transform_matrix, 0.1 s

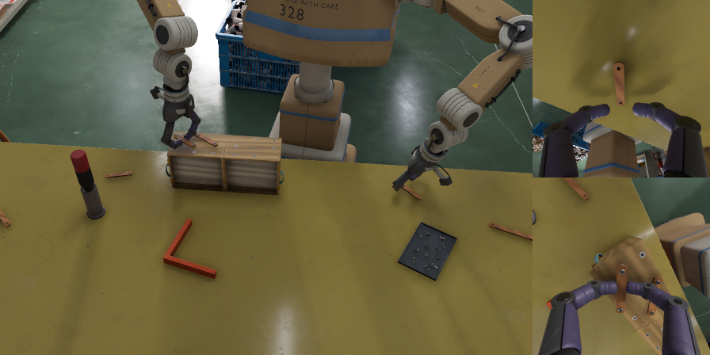R 440 -264 894, 0 1 -100, -91 42 0, 8, tips 0 -13 130, 0 12 130. L 317 313 779, -19 -25 -95, 79 -61 0, 29, tips 0 23 130, 0 -23 131. Base. Camera 1387 184 1781, -69 -17 -70, -25 97 1
right matrix: -0.416 -0.909 0.004 0.440 -0.909 0.416 0.009 -0.264 -0.010 0.000 -1.000 0.894; gripper: 0.008; thumb: 0.000 -0.013 0.130; index: 0.000 0.012 0.130
left matrix: 0.577 0.794 -0.190 0.317 0.755 -0.608 -0.245 0.313 -0.310 -0.002 -0.951 0.779; gripper: 0.029; thumb: 0.000 0.023 0.130; index: 0.000 -0.023 0.131
base: 0.000 0.000 0.000

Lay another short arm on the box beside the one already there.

right matrix: -0.415 -0.910 0.005 0.441 -0.910 0.415 0.011 -0.264 -0.012 0.000 -1.000 0.888; gripper: 0.000; thumb: 0.000 -0.009 0.128; index: 0.000 0.008 0.128
left matrix: 0.577 0.794 -0.190 0.317 0.756 -0.608 -0.245 0.313 -0.310 -0.002 -0.951 0.779
